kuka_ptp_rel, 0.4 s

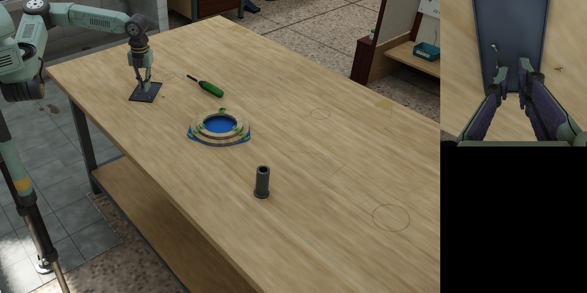R joints -64 103 89 115 78 85 -93, 666 40 45, 0 0 -100, 66 -75 0, 12. Torso joints 573. Base. Camera -43 -1311 927, 49 61 -62, 78 -63 0

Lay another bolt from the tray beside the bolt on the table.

PTP_REL {A1 -2.46, A2 1.27, A3 0.26, A4 1.39, A5 -1.03, A6 -1.16, A7 -15.01}
SET_torso({t1 0.9})
